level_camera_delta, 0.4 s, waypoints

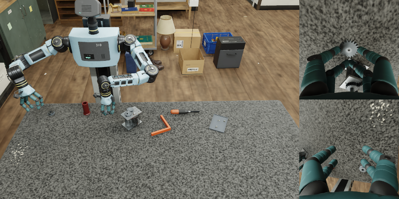R -673 941 1082, 29 93 -23, -94 32 11, 59, tips 19 -38 131, 19 38 131, -19 38 131, -19 -38 131. L -258 1048 1158, 5 100 -3, 32 1 95, 36, tips 19 25 130, 19 -27 130, -19 -5 130, -19 4 130. Base. Camera 1146, 0 63 77, 100 0 0

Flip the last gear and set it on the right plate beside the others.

R500500500500500500500t500500500i500500500m500501500r500500500 L622428477498485500485t500477493i500538481m500531476r500467475 B500500500
